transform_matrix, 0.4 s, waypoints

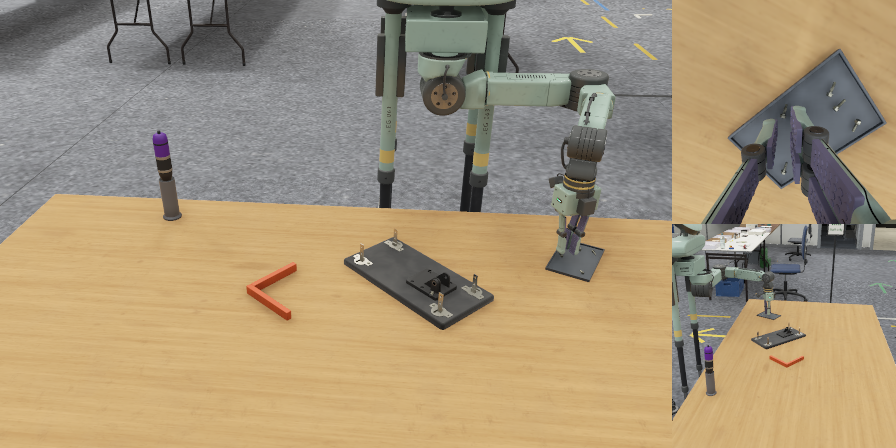R 589 280 41, 0 0 -100, -41 91 0, 12. Base. Camera 1839 -107 788, -86 -9 -50, -10 99 -1
matrix: -0.910 -0.414 -0.003 0.589 -0.414 0.910 0.001 0.280 0.002 0.002 -1.000 0.041; gripper: 0.012
base: 0.000 0.000 0.000

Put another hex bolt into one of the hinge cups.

matrix: -0.926 -0.377 0.000 0.590 -0.377 0.926 -0.003 0.279 0.001 -0.002 -1.000 0.021
